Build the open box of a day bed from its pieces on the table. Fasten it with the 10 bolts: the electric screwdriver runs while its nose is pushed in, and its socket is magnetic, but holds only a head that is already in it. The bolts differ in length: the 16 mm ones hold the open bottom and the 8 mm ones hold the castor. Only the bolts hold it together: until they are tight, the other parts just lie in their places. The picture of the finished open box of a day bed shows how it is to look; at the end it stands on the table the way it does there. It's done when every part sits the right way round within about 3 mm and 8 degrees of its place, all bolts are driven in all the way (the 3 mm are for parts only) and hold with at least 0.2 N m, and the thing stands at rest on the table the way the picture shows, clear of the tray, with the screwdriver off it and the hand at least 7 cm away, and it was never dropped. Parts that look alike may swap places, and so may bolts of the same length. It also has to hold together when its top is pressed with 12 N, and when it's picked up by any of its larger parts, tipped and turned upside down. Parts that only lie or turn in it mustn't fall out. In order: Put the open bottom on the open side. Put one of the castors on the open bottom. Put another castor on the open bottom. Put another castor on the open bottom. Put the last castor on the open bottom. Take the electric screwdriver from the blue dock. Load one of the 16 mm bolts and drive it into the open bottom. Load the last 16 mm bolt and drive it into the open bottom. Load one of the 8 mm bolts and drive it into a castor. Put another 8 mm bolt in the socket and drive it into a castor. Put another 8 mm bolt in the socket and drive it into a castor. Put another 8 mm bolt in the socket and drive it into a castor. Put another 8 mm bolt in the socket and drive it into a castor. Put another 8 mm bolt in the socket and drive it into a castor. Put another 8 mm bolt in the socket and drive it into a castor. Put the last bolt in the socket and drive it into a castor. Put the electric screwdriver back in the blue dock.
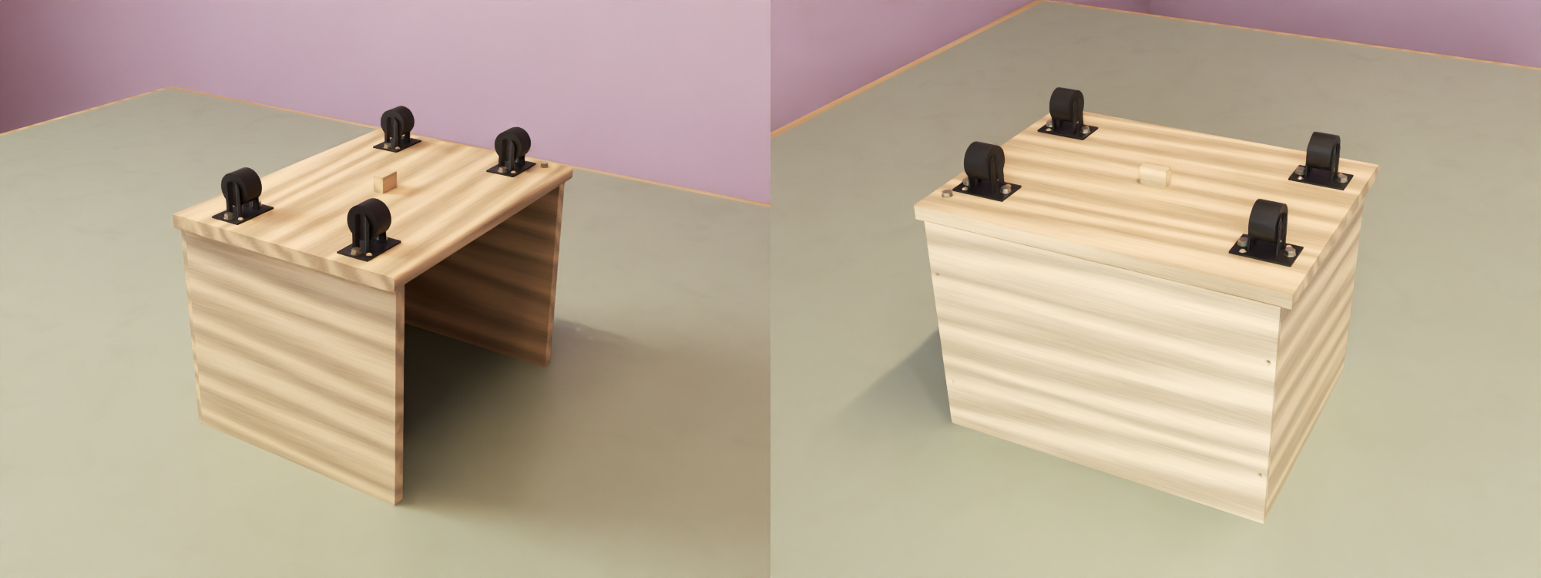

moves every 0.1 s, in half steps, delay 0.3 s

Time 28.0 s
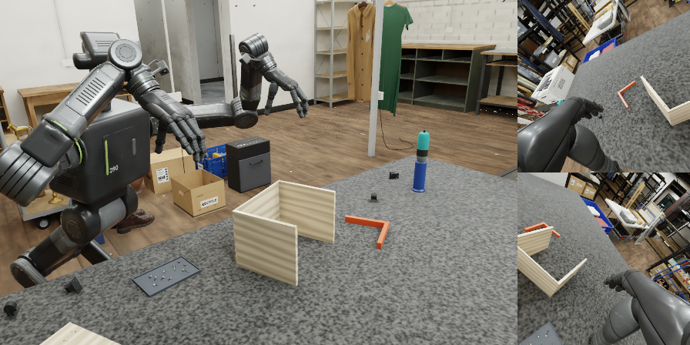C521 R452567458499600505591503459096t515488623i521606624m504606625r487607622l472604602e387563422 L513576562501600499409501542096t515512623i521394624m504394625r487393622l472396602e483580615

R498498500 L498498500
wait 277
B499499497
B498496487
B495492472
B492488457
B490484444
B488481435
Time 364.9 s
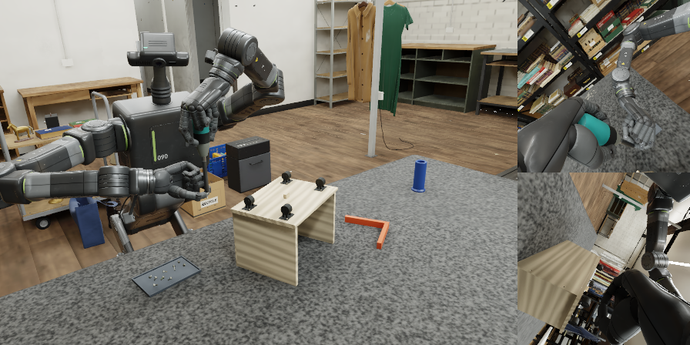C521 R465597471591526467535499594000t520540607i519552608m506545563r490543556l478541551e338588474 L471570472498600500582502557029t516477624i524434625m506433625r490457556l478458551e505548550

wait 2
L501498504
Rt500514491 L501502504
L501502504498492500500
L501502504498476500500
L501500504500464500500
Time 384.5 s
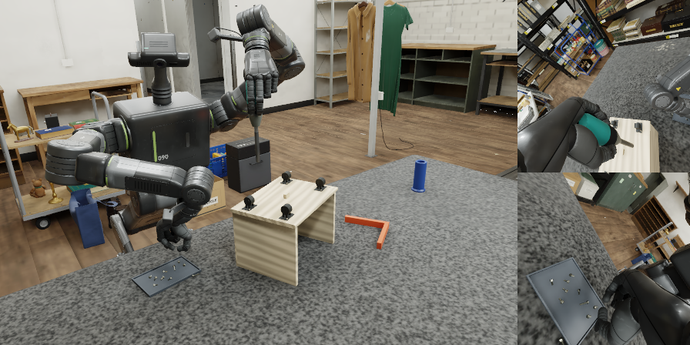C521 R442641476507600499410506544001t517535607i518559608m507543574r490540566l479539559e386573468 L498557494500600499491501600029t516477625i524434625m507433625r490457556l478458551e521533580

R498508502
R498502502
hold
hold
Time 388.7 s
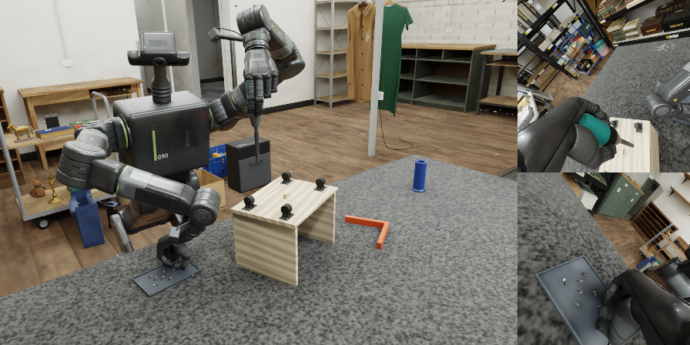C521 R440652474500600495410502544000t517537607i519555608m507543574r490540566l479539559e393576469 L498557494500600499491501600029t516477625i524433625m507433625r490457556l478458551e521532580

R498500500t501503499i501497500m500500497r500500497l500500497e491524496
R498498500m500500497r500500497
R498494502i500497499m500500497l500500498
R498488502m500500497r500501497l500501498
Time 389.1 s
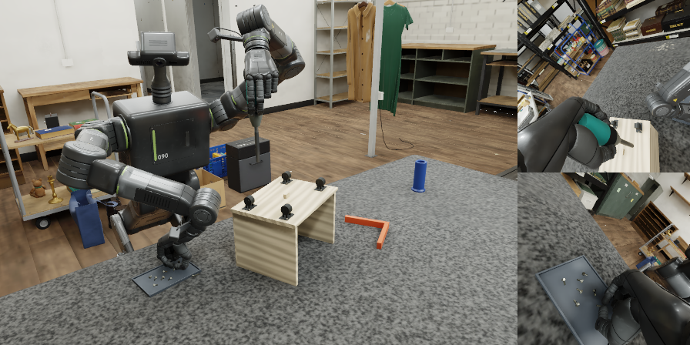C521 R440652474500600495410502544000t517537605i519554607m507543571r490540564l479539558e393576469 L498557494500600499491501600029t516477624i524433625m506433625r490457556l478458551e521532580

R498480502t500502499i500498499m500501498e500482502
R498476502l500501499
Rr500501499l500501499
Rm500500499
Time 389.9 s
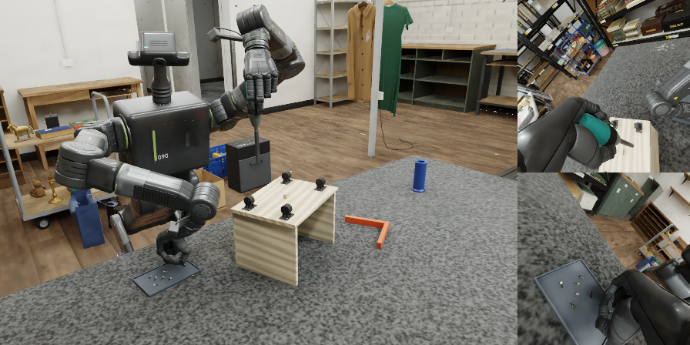C521 R440649474500600495410502544000t518539605i519552607m507544567r490542559l479541554e391575469 L498557494500600499491501600029t516477624i524433625m506433625r490457556l478458551e521532580

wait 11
Ri500497499
hold
hold
hold
hold
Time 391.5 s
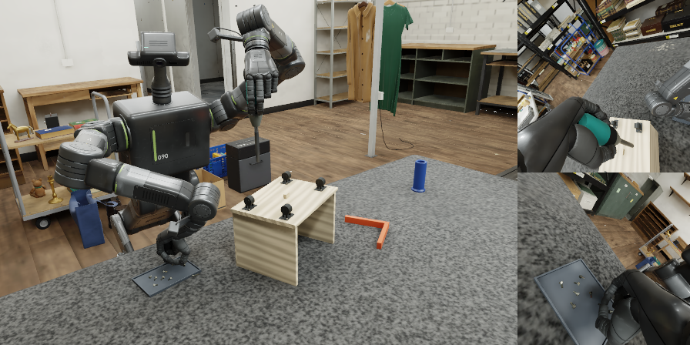C521 R440649474500600495410502544000t518539605i519552607m507544566r490542559l479541554e391576469 L498557494500600499491501600029t516477624i524433625m506433625r490457556l478458551e521532580

Rt499502499
hold
hold
hold
hold
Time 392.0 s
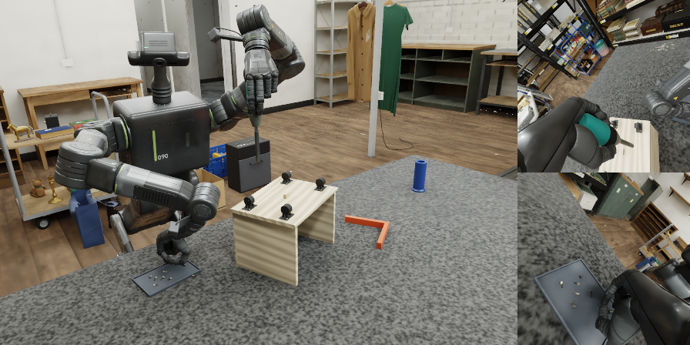C521 R440649474500600495410502544000t517538606i519552608m507544566r490542559l479541554e391576469 L498557494500600499491501600029t516477624i524433625m506433625r490457556l478458551e521532580

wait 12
R500494502t501502499 L496496501
R503482503503502497500 L482494492500504500500
R507468511510506491500 L461492480500506500500
R515452523527514482500 L430490464500512502500e461490455
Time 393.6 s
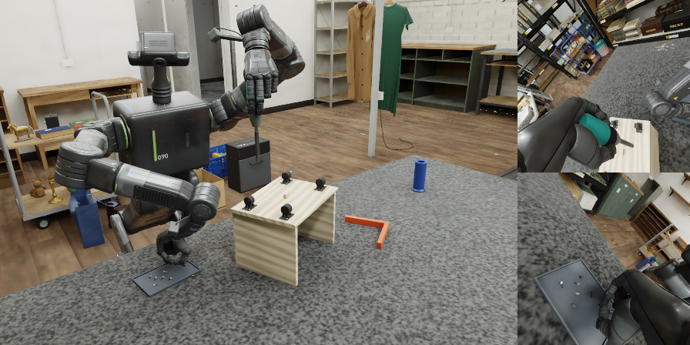C521 R440649474500600495410502544000t517539606i519552608m507544566r490542559l479541554e391576469 L498557494500600499491501600029t516477624i524433625m506433625r490457556l478458551e521532580

R524440535541520474500 L410488455498514502500
R534432540552524466500 L412486454498514502500
R539432536554526459500 L430488463498512500500
R545434527553528455500 L444490472500510500500
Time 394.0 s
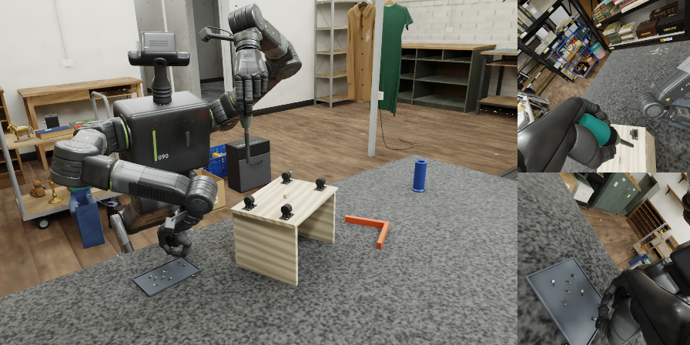C521 R443642477507600506413503550000t518538606i519551608m507544566r490542559l479541554e389574468 L490557489499600499497501600029t515477624i524433625m506433625r490457556l478458551e517531576

R547432516551530454500e462522494 L449494475500508502500
R546430504549530454500 L454498478498506502500
R545426492549532452500t500503499i501497498 L461506480498506500500
R545424482546534451500 L470510486498506500500
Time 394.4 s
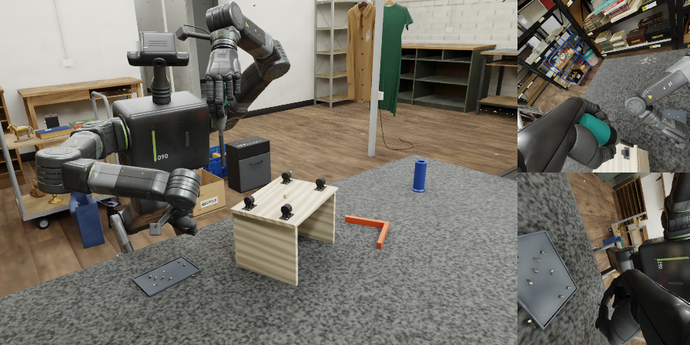C521 R451628483536586535425505566000t518538606i519551608m507544566r490542559l479541554e381577467 L477555481499600499504501600029t515477624i524433625m506433625r490457556l478458551e508530566

R543424472542534450500 L480516492e491504490
R535422465538534450500 L489518498
R527426463533530456500 L495522503
R514438472524522468500 L499518504
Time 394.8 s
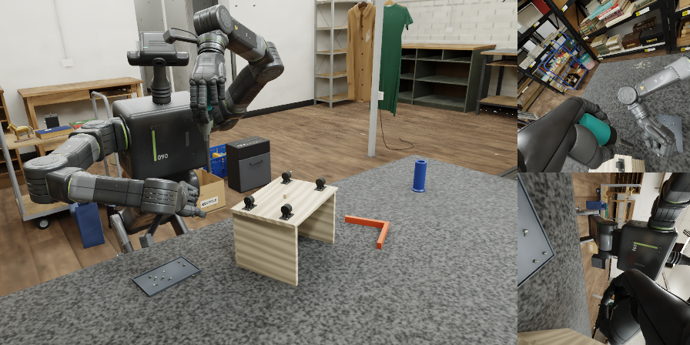C521 R461613481568557547442503581000t518539606i520551607m507544566r490542559l479541554e374582466 L470557477498600499508501600029t515477624i524433625m506433625r490457556l478458551e503531561

R509456486513512483500 L501516504i497515495
R503474495505506493500 L503510503
R502490500502502498500 L503508503
L501504504m501512495
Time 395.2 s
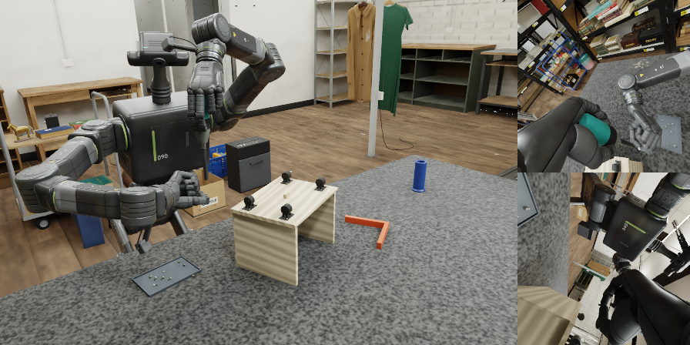C521 R465599473587528541457499591000t517539606i520551607m507544566r490542559l479541554e369588467 L469562477498600499509501600029t515477624i524433625m506433625r490457556l478458551e504532561

R501498504
hold
Li499514496
Lm499511496
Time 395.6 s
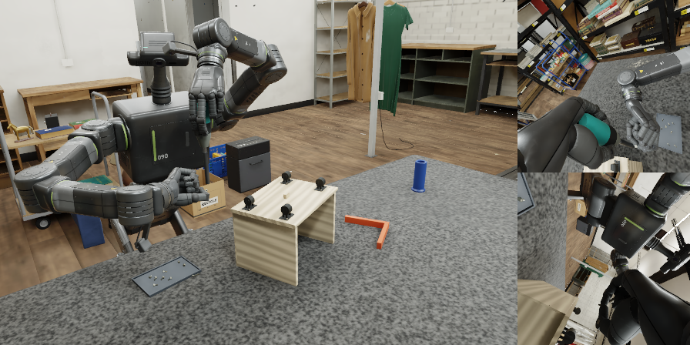C521 R466597472588526540459499591000t517539606i520551607m507544566r490542559l479541554e368588467 L469564477498600499509501600029t515477625i523433625m506433625r490457556l478458551e506533561

hold
hold
Lm500512495
hold
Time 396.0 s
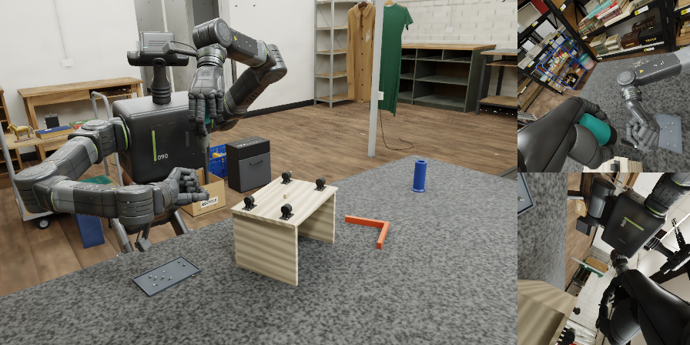C521 R466597472588526540459499591000t517539606i520551607m507544566r490542559l479541554e368588467 L469564477498600499509501600029t515477625i524433625m507433625r490457556l478458551e506533561

hold
hold
hold
hold
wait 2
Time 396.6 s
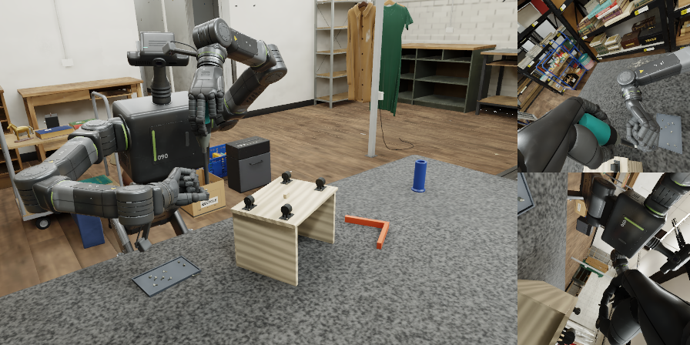C521 R466597472588526540459499591000t517539606i520551607m507544566r490542559l479541554e368588467 L469564477498600499509501600029t515477625i524433625m507433625r490457556l478458551e506533561

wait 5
L501494504500502500500
Rt501503499 L501494504500514500500t503472491
L499494504500526500500
L499496504500536500500
L498496502500542500500
L497496503500544500500
L497496503498544500500e498522482
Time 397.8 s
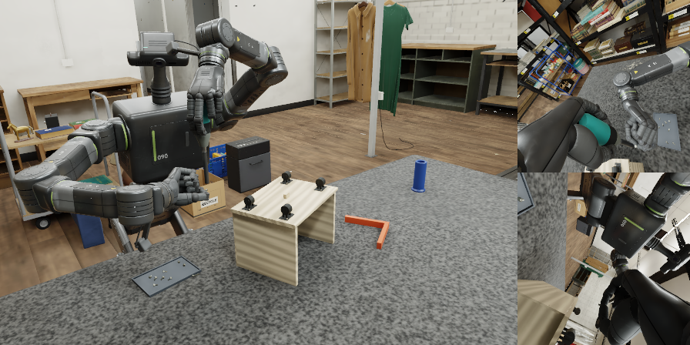C521 R466597472588526540459499591000t518539606i520551607m507544566r490542559l479541554e368588467 L469564476498600499519501598029t515477624i524433625m507433625r490457556l478458551e506535560

L497496505498544500500
L499496504498544500500
L499494504500544500500
L499496504500544498500
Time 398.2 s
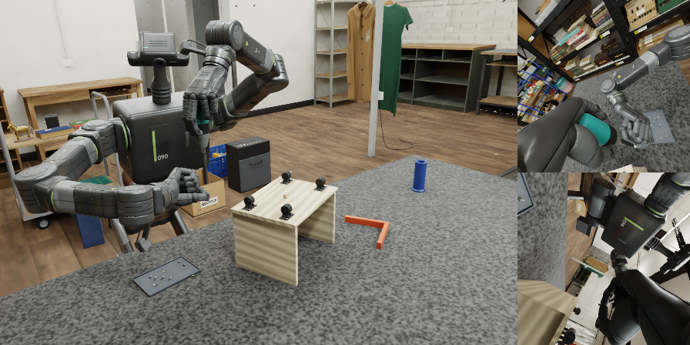C521 R466597472588526540459499591000t518539606i520551607m507544566r490542559l479541554e368588467 L470564475498600499547502588029t515477624i524433625m507433625r490457556l478458551e507539557

L497494503500544500500
L497496503500542500500
L497496505500540500500t504473491e464502475
L497498505500538498500
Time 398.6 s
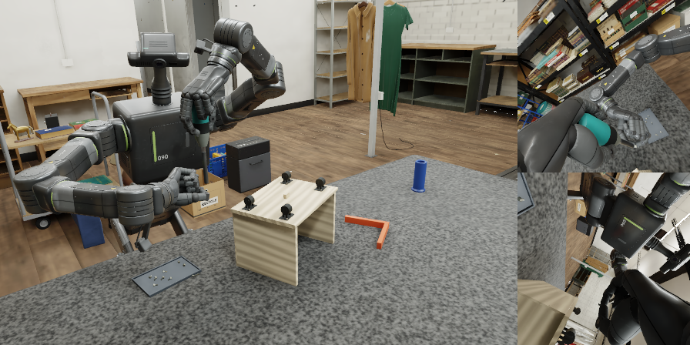C521 R466597472588526540459499591000t518539606i520551607m507544566r490542559l479541554e368588466 L471564473498600499570502571029t515477624i524433625m507433625r490457556l478458551e505543553

L497496505500526500500e468492487
L499498504500512500500
hold
hold
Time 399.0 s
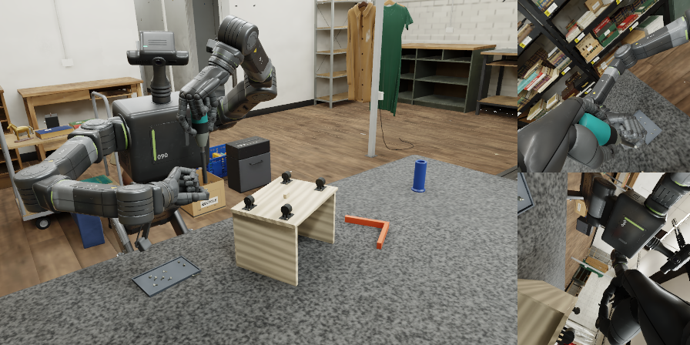C521 R466596472588526540459499591000t518539606i520551607m507544566r490542559l479541554e368587467 L470563471498600500587502550029t517477624i524433625m507433625r490457556l478458551e499544548

Lt502473491
hold
hold
Lt501473492
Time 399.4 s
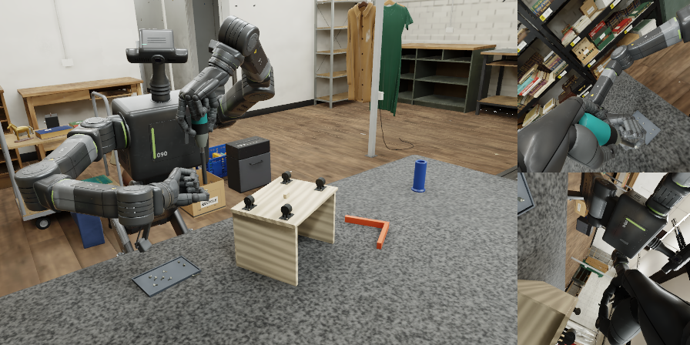C521 R466597472588526540459499591000t518539606i520551607m507544566r490542559l479541554e368587467 L470564471498600500588502548029t517477624i524433625m507433625r490457556l478458551e498544547

hold
hold
hold
hold
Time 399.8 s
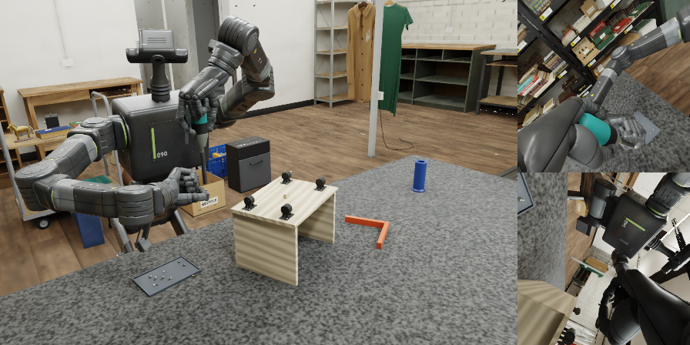C521 R466597472588526540459499591000t518539606i520551607m507544566r490542559l479541554e368587467 L470564471498600500588502548029t516477624i524433625m507433625r490457556l478458551e497544547

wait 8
Lt503472491
Ri500498499 Lm499512495
hold
Lt503473492
hold
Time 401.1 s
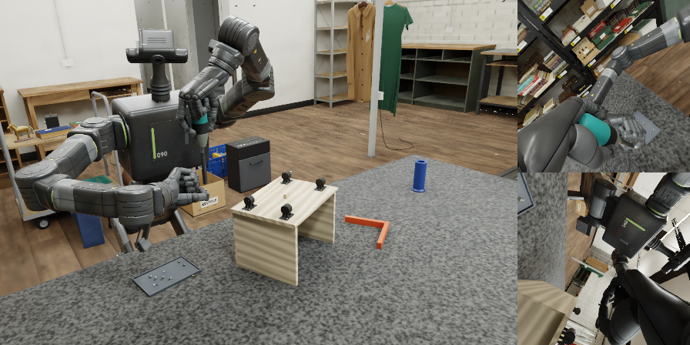C521 R466597472588526540459499591000t518539606i520551608m507544566r490542559l479541554e368587467 L470564471498600500588502548029t516477624i524433625m507433625r490457556l478458551e497544547

hold
hold
hold
hold
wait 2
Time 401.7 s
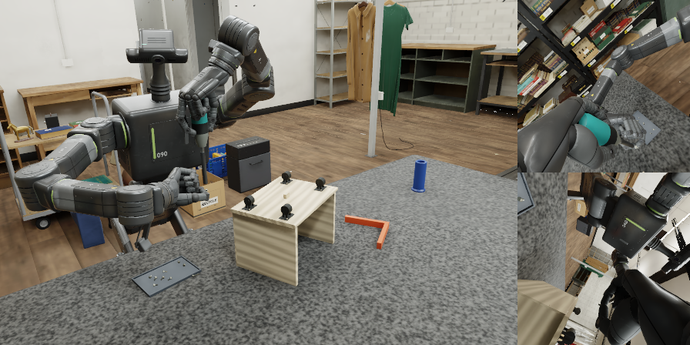C521 R466597472588526540459499591000t518539606i519551608m507544566r490542559l479541554e368586467 L470564471498600500588502548029t516477624i524433625m506433625r490457556l478458551e497544547

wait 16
R499498504502500498500
R498500502505500493500
R498500502509500486500
R500500500510500481500
R500498502511500483500
R500500502508500488500
hold
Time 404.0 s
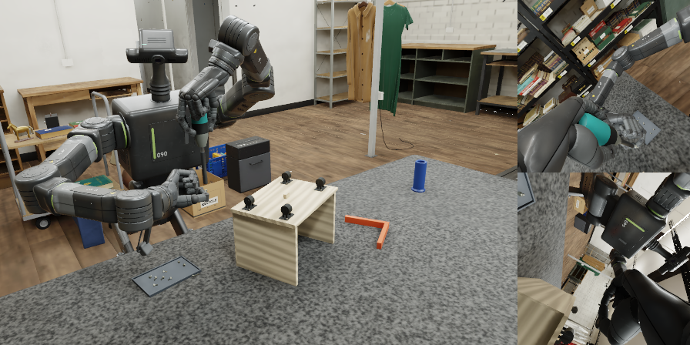C521 R465597472589519541459498591000t518539606i519551608m507544566r490542559l479541554e368588467 L470564471498600500588502548029t516477624i524433625m506433625r490457556l478458551e497544547

hold
R501496504
hold
hold
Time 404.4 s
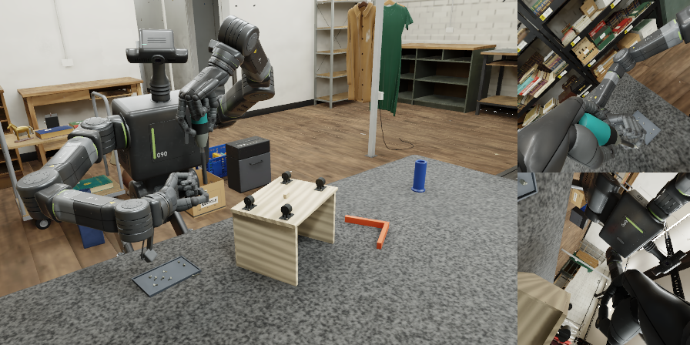C521 R465597472590511542458497591000t518539606i519551608m507544566r490542559l479541554e368592468 L470564471498600500588502548029t516477624i524433625m506433625r490457556l478458551e497544547

hold
hold
Lt502473491
hold
Lt502473492
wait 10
L501498504
L498502502
L498508498
L497510497e495500497
Re502498500 L495510497
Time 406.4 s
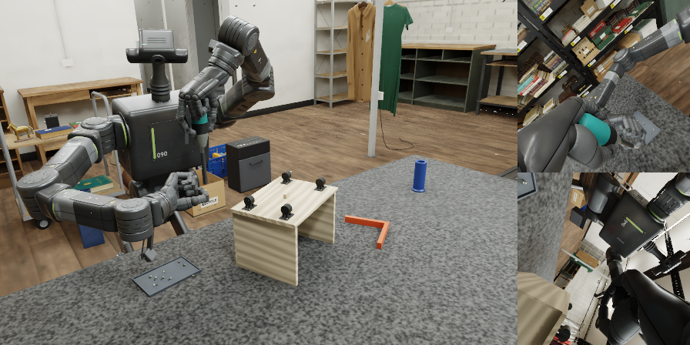C521 R465597472590511542458497591000t518539606i519551608m507544566r490542559l479541554e368592468 L470564471498600500588502548029t516477624i524433625m506433625r490457556l478458551e497544547

L496502501e496496499
Re500508498
Le494492501
hold
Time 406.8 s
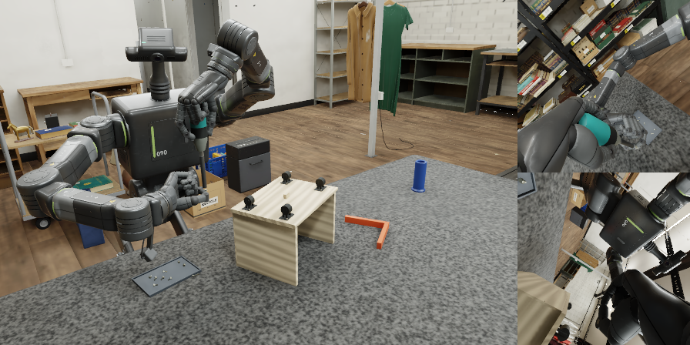C521 R465597472590511542459497591000t518539606i519551608m507544566r490542559l479541554e368591468 L469566470498600500588502548029t516477624i524433625m506433625r490457556l478458551e497544547

hold
hold
hold
hold
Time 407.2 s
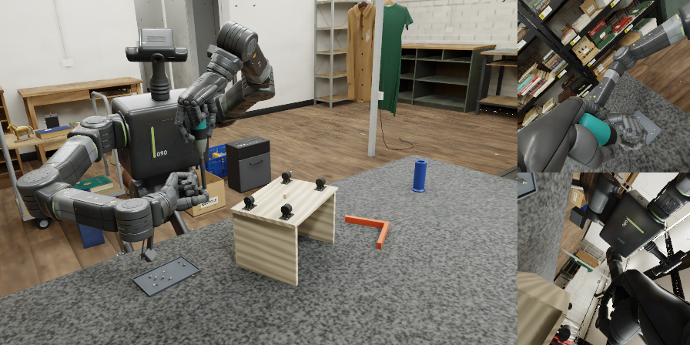C521 R465596472590511542459497591000t518539606i519551608m507544566r490542559l479541554e368591468 L469566469498600500588502548029t516477624i524433625m506433625r490457556l478458551e497544547

hold
hold
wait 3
Rt501504498i501497498m500500501
Rt501508495i501493495 L502498508
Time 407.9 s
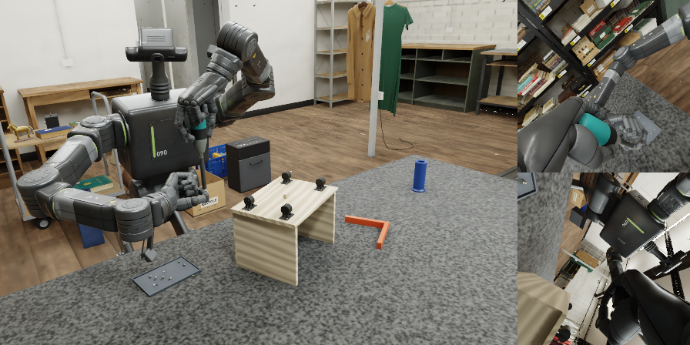C521 R465597472590511542458497591000t518539606i519551608m507544566r490542559l479541554e368591468 L469566469498600500588502548029t516477624i524433625m506433625r490457556l478458551e497544547

Rt502513492i502488492m500500499r500500499 L503500514
Rt502515491i502487491r500501498l500500499 L504500516
Ri503487491m500500497l500500498 L504498516
R499496504m500501498r500501498 L502500510
Rm500501498l500501499 L501502506
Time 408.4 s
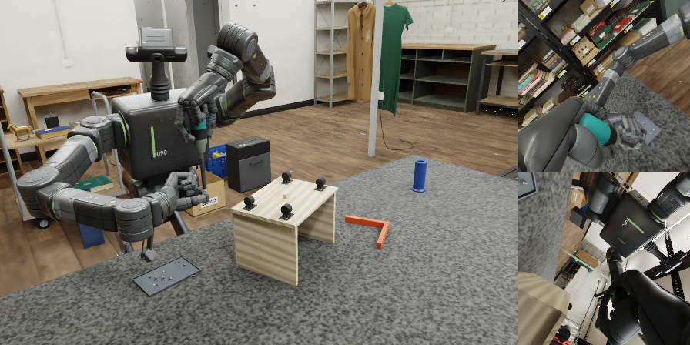C521 R465597472590511542458497591000t518539606i519551608m507544566r490542559l479541554e368591468 L469567470498600500588502548029t516477624i524433625m506433625r490457556l478458551e499544548

Rl500501499 L500502502
L498502502
L498502502
L499502504
